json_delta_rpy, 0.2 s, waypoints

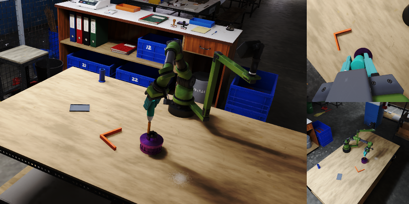R 345 296 243, 11 -38 -92, -96 -27 0, 37. Camera 853 1462 948, -36 -80 -47, -93 36 10

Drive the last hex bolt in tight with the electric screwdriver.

{"arm": {"position": {"x": 0.0, "y": 0.0, "z": -4.0}, "rotation": {"roll": 0.0, "pitch": 0.1, "yaw": 0.0}, "grip": 0.00}}
